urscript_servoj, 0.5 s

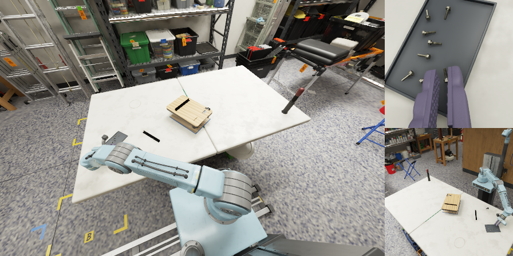R joints -54 82 2 48 -91 65 -79, 605 510 30, 79 -22 -57, -28 -96 0, 10. Torso joints 550. Base. Camera 11 159 771, 59 -21 -78, -34 -94 0
servoj([-0.9418, 1.4302, 0.0282, 0.8458, -1.5841, 1.1342, -1.3813])
rq_move(218)
set_torso([0.550])
set_base([0.000, 0.000, 0.0000])

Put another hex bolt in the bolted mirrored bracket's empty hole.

servoj([-0.9405, 1.4104, 0.0225, 0.9102, -1.6204, 1.0591, -1.3247])
